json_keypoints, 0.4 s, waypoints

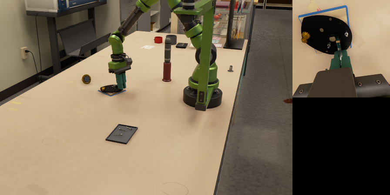R 372 38 33, -10 4 -99, -41 -91 1, 7. Camera -180 1260 576, 30 -86 -41, -94 -33 0
{"arm": {"points": [384.6, 33.2, 152.1, 377.7, 49.8, 32.7, 366.6, 25.3, 33.0]}}

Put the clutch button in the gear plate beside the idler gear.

{"arm": {"points": [384.2, 32.3, 149.3, 376.8, 47.7, 29.9, 366.8, 25.6, 30.1]}}
